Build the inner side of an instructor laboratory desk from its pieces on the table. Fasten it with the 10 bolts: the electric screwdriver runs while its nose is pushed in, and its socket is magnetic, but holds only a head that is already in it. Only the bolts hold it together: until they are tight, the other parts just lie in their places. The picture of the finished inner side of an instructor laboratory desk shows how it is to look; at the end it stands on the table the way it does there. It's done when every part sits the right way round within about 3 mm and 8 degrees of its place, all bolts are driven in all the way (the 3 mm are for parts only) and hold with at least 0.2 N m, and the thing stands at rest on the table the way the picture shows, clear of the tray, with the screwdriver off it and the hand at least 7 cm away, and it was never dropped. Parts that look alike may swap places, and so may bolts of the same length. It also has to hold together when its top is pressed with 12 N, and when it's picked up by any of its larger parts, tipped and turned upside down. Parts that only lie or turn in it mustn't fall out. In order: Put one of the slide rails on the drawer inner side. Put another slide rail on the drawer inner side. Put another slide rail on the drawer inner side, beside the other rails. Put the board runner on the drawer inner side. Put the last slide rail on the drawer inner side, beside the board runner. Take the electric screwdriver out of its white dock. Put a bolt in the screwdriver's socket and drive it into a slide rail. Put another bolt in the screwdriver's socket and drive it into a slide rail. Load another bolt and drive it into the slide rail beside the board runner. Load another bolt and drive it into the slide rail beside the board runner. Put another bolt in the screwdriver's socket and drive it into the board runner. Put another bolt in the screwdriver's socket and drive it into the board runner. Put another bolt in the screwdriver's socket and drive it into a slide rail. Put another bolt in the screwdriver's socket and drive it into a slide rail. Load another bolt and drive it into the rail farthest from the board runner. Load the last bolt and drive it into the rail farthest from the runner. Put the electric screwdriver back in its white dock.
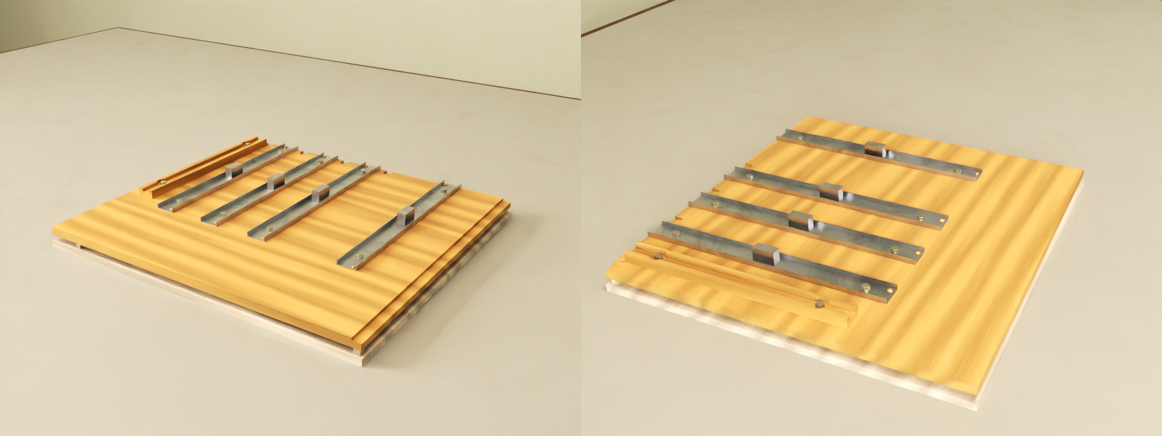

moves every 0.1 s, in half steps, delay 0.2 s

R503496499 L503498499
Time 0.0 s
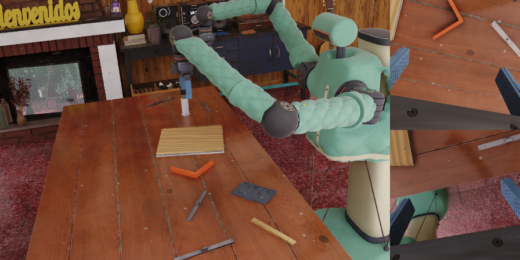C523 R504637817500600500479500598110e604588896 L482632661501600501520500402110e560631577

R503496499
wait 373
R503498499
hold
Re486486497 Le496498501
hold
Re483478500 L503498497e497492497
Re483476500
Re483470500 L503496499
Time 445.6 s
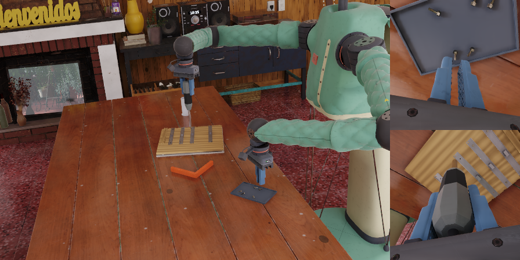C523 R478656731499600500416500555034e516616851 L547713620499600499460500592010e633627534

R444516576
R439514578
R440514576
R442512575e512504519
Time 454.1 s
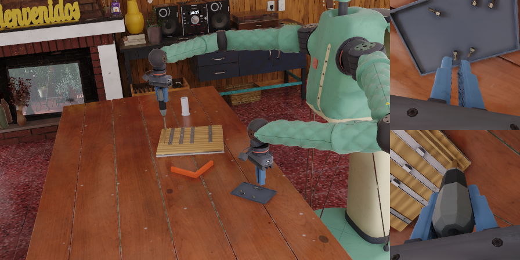C523 R445677772500600500416500555034e528626869 L547713620500600499460500592010e634629534

hold
R501506503
hold
hold
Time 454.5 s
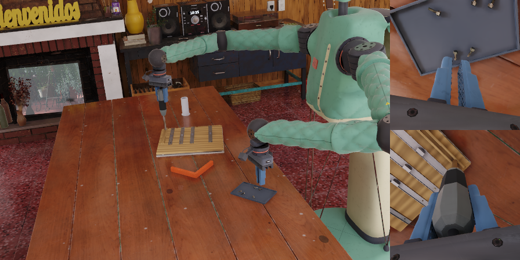C523 R445677772500600500416500555034e528626869 L547713620500600499460500592010e634629534

R504506501
hold
R501506503
R501506503
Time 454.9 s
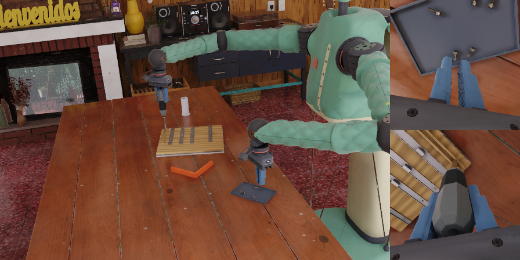C523 R445677772500600500416500555034e528626869 L547713620500600499460500592010e634629534

hold
hold
hold
R501506503
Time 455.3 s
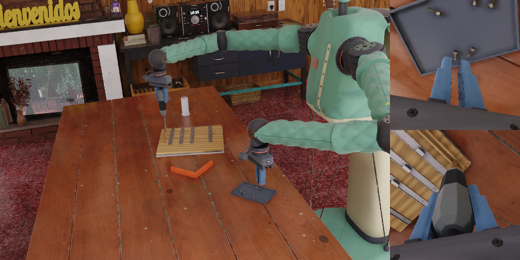C523 R445677772500600500416500555034e528627869 L547713620500600499460500592010e634629534

hold
hold
R502506501
hold
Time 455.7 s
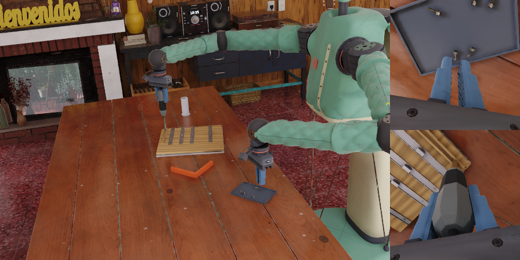C523 R445677772500600500416500555034e528627869 L547713620500600499460500592010e634629534

hold
R503506503
hold
hold
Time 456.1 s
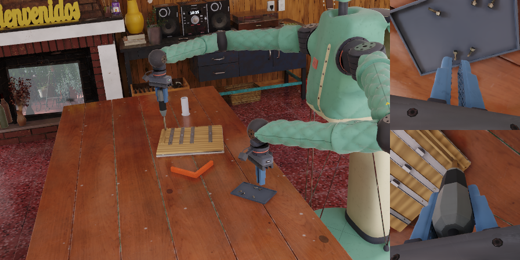C523 R445677772500600500416500555034e527627869 L547713620500600499460500592010e634629534

hold
R502508501
hold
hold
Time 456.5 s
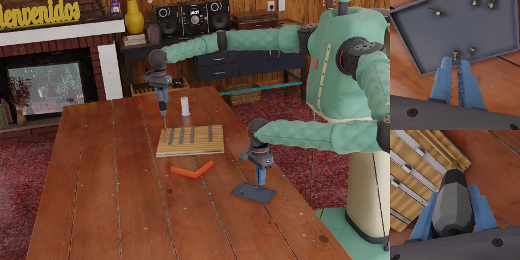C523 R445677772499600500416500555034e528627869 L547713620500600499460500592010e634629534

L500500500
L498504499
L494508498e486500504
L492514497
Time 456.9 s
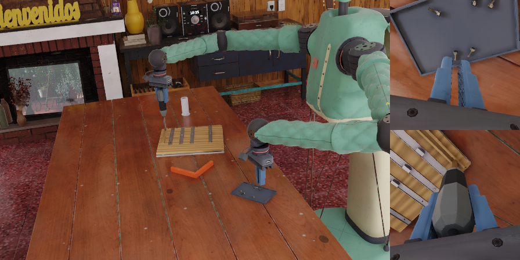C523 R445677772500600500416499555034e528627869 L547713620500600499460500592010e634630534

L494518498
L498518499
L499510502
L501508503
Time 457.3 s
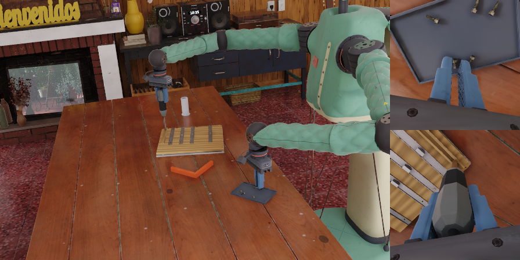C523 R445677772499600500416499555034e528626869 L546717619500600499460501592010e632630534

L501506503
L501504503
L502502501
hold
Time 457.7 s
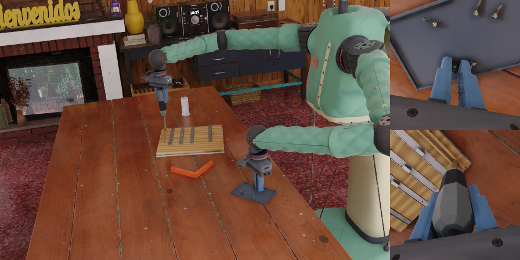C523 R445677772500600500416499555034e528626869 L546719619500600499460501592010e632631535

hold
L501498503499500502497
hold
L502496501500500500500
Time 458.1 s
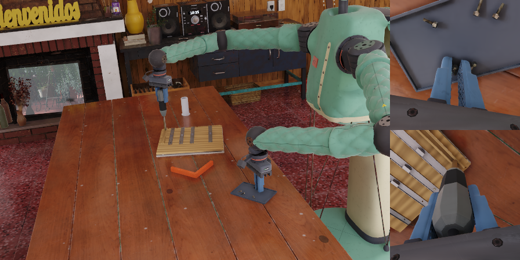C523 R445677772500600500416499555034e528626869 L546720619500600499460500592010e632631535

hold
hold
L499498502500500500497
hold
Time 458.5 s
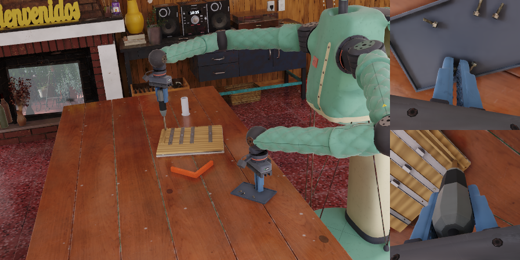C523 R445677772500600500416499555034e528626869 L546720619499600499460500592006e632631534

hold
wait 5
L501498498
L498498495
L494496494
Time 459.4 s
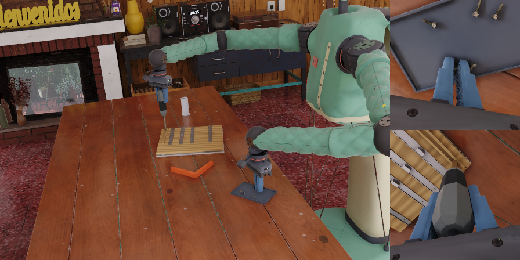C523 R445677772500600500416499555034e528626869 L545720619499600499460500592006e632631535

L493496491
L494498492
L496498492
hold
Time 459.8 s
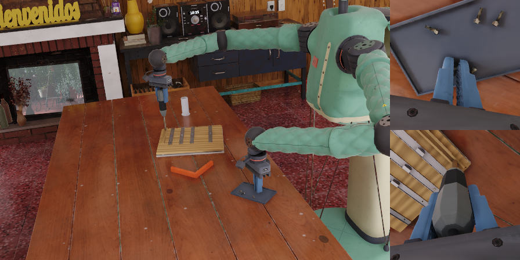C523 R445677772500600500416499555034e528626869 L544720618499600499461500592006e632631534

L500496500500500500505
hold
hold
hold
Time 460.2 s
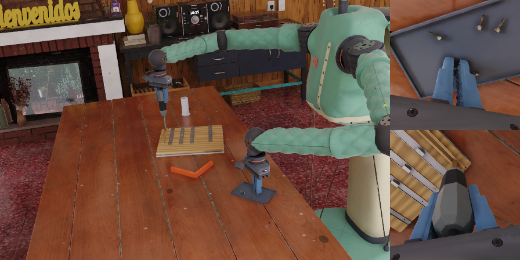C523 R445677772500600500416499555034e528626869 L543720617499600499460500592006e632631534

hold
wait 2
L505498504
L507500505
L511500506
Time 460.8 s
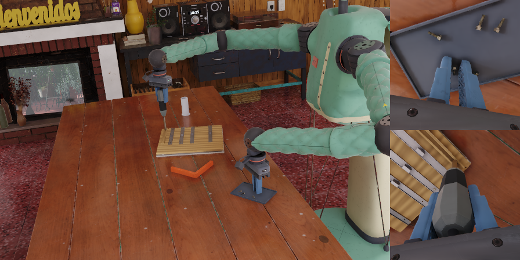C523 R445677772500600500416499555034e528626869 L543720617499600499460500592011e632631534

L513498506
L513498505
L511498504
hold
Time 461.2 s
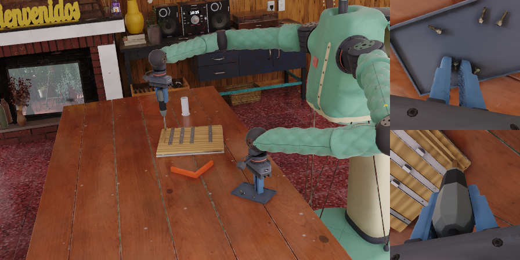C523 R445677772500600500416499555034e528626869 L545720618499600499461500592011e633631534

L505500504
hold
hold
L504500501500500500489
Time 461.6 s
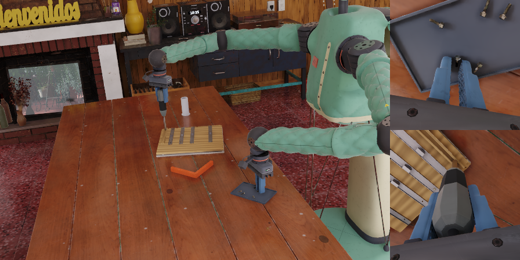C523 R445677772500600500416499555034e528626869 L547720618499600499461500592011e634631534

hold
hold
L501500503
hold
hold
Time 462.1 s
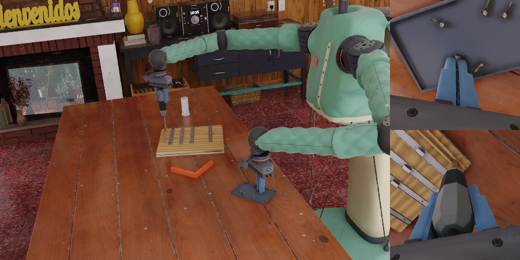C523 R445677772499600500416499555034e528626869 L547720618499600499461500592002e634631534

hold
hold
hold
hold
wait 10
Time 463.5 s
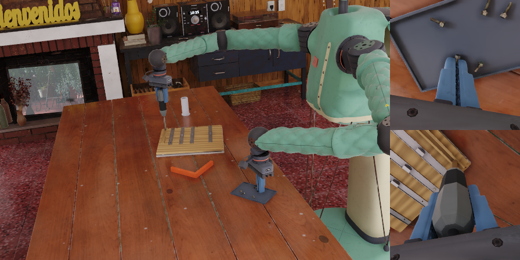C523 R445677772500600500416499555034e528626869 L547720618499600499461500592002e634631534

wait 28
R501504503 L501498503
R501496503 L501494503
R503486503 L501486503
R504476501 L502474501
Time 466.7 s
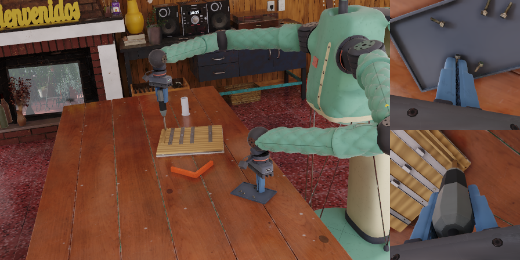C523 R445677772500600500416500555034e528626869 L547720618499600499461500592002e634631534

R504466501 L501466503502502501500
R504458501 L502460507506508502500e496484499
R504466499 L499458515514518503500
R509472493 L497458527524534504500
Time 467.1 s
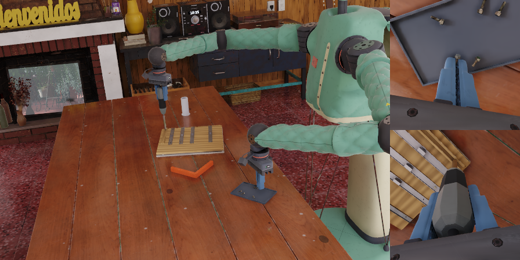C523 R445673772500600500416500555034e528624869 L547716618499600500461500592002e635630534

R517476481 L495462539537550511500
R531478466 L494468549547564516500
R541476455 L492468552551568524500
R548476447 L492468552551564530500
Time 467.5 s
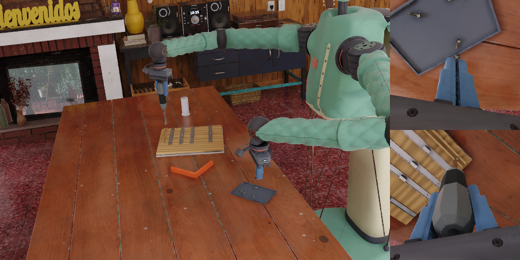C523 R447668770499600500416500555034e527623868 L546708624497598517485482597002e640627533

R554478442e479496474 L493468551550560534500
R554480441 L494470549548556538500e502510501
R554480441e477498469 L492468548546550544500
R554478442 L493466546545546547500e494518504
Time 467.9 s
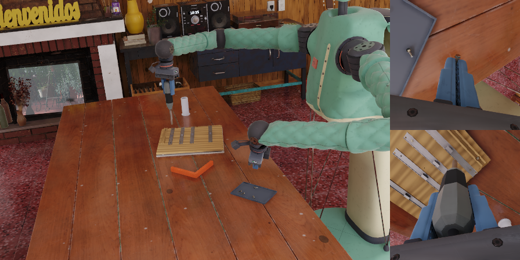C523 R457664759499600500416499555034e525622866 L544702635495584554537452579002e645628532

R554482442e475508462 L496470547546544550500
R550470441 L493464544545538554500
R556482441 L494470547545532558500
R554476441 L495466545545528558500
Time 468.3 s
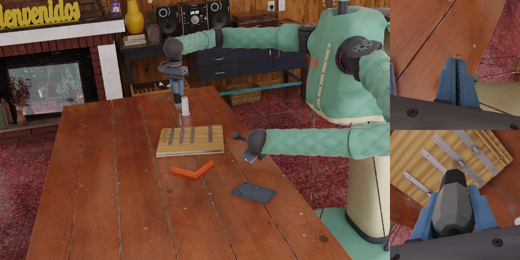C523 R468659746499600500416499555034e521620860 L541694644495560580577451541002e646631532

R558476437e472494452 L497468539542522555500
R565474429 L498472535537518551500
R568472426 L499478527527512539500
R565474427 L501488515516506522500
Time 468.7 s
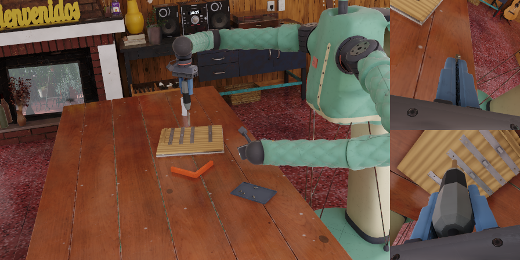C523 R480656732499600500416499555034e516620852 L540688653495528596598481511002e645640534

R565474427e469490432 L503492510507502511500
R565474427
R567474428 L502498505500500500500
R569476424e471492420
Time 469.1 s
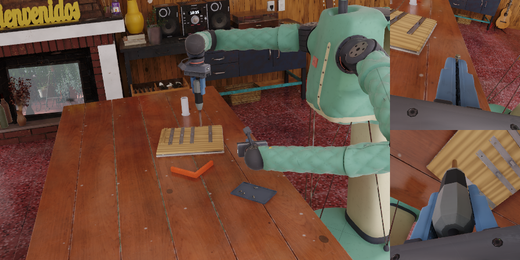C523 R494651715499600500416499555034e509618839 L539685657496514599600500504002e644645535

R563474427
R568474426498500499500
R570474427
R568474426e483458414 L501496503
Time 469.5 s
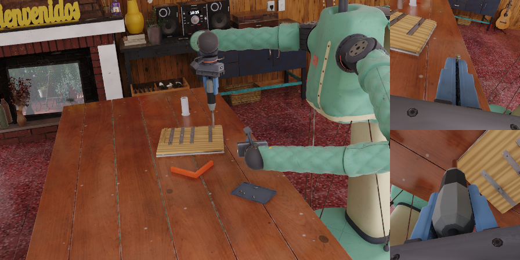C523 R508647699499600500416499555034e504615823 L539685657497514599600500504002e644645536

R566474425e487434415 Le490510499
R565474427
R565470429e493472409
R565476429
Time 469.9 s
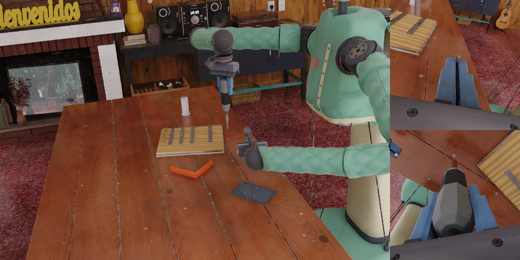C523 R522643682500600500416500555034e500606805 L539686657497514599600500504002e643646535

R560480432
R549486437
R539494450
R528500463
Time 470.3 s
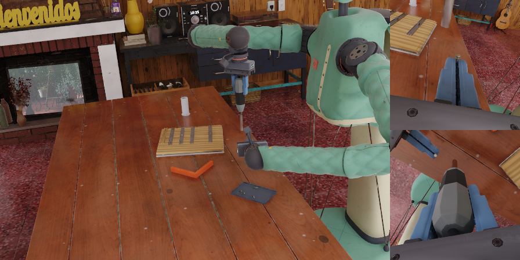C523 R536638666500600500417500555034e499600785 L539685657497514599600500504002e643646535

R517502476
R508500490
R505498498
R504498501
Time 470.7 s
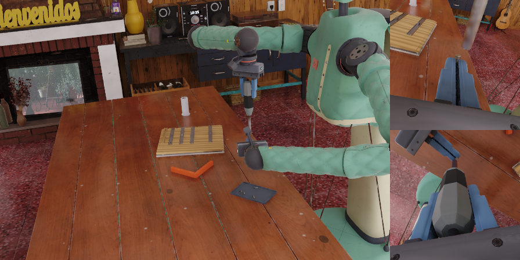C523 R542639657500600500416500555034e500600775 L539685657497514599600500504002e643646535

hold
hold
hold
hold
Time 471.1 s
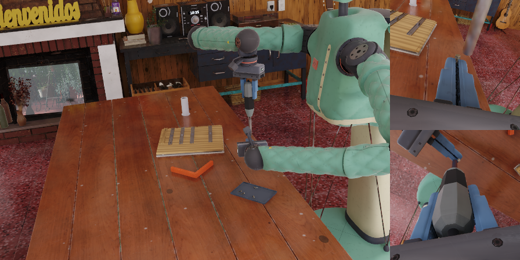C523 R542639656500600500416500555034e500600774 L539685657496514599600500504002e643646535

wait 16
R499496504
R495500509
R494504511
R494506511
R495508507
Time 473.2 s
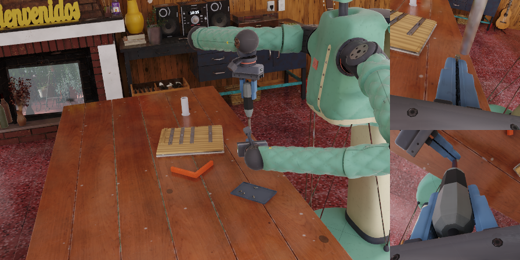C523 R541640657500600500416500555034e499601775 L539685657497514599600500504002e643646535

R499508504 L502496501
R501506503
R501504503
R501504503
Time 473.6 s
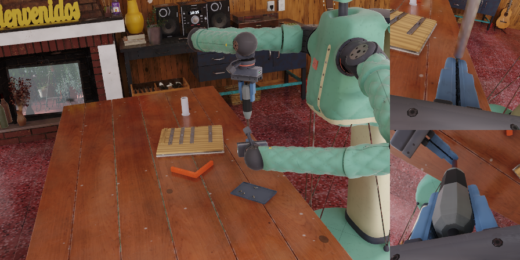C523 R540643658500600500416500555034e499602776 L539685657496514599600500504002e643646535

hold
R501500503
R501496503
R501494503
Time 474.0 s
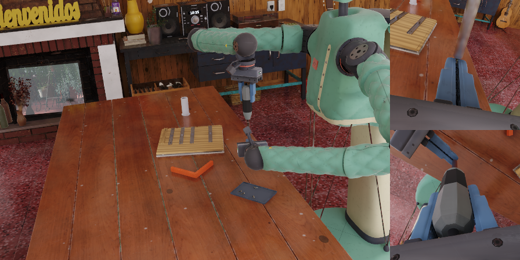C523 R540643658500600500416500555034e499603776 L539686657497515599600500504002e643646535

hold
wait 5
R503496503
hold
hold
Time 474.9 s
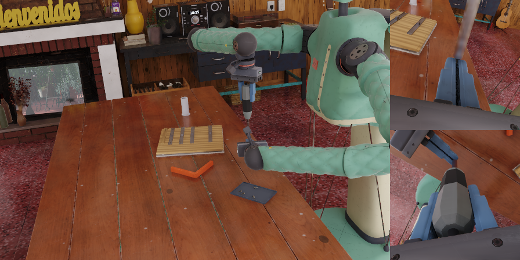C523 R540643658500600500416500555034e499603776 L539685657496514599600500504002e643646535

hold
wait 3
L501496503502500501500
hold
hold
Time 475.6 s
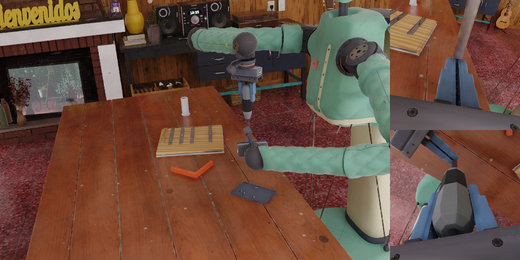C523 R540642658500600500416500555034e499603776 L539685657496514599600500504002e643646535

R501498503
R501500503
R501502503
R501504503
R500506500
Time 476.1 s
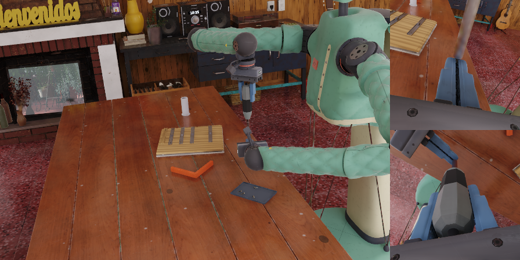C523 R540643658500600500416500555034e499603776 L539685657496514599600500504002e643646535

hold
hold
hold
R503498503
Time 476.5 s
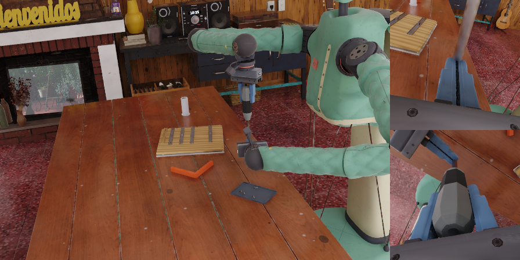C523 R540644657500600500416500555034e499603776 L539686657496514599600500504001e643646535

R503496503
R503494503
R501494503
hold
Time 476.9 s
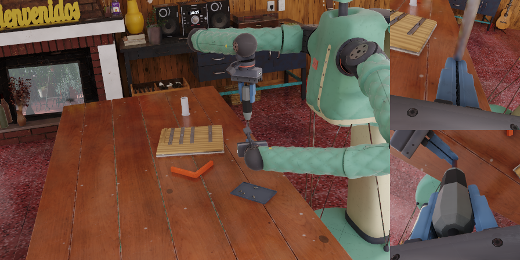C523 R540643658500600500416500555034e499603776 L539685657496514599600500504001e643646535

R501496503
hold
hold
hold
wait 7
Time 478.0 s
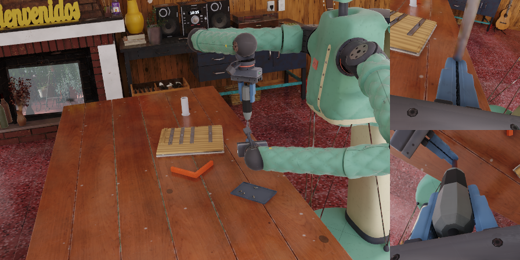C523 R540643658500600500416500555034e499603776 L539685657496513599600500504001e643646535

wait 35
L503496503498500499515
L503496503498500499514
hold
L501498503
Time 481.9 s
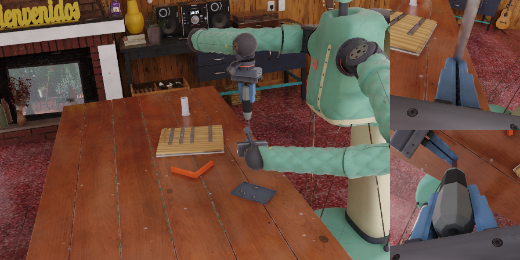C523 R540643658500600500416500555034e499603776 L539685657496514599600499504002e643646535

R501492503 L500498500
R501490503 L501496498
R500486506 L503496491498500499500
R496482511 L503498480496500494500
